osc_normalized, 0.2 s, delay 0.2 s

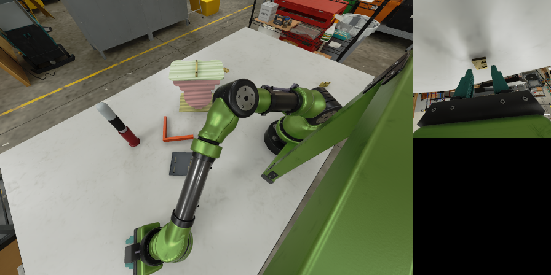R 123 654 792, 35 60 -72, -86 50 0, 40. Camera 28 452 1291, 36 -36 -86, -71 -71 0

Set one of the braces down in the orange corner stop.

[0.000, 0.000, -0.031, 0.000, 0.000, 0.000, 0.14]
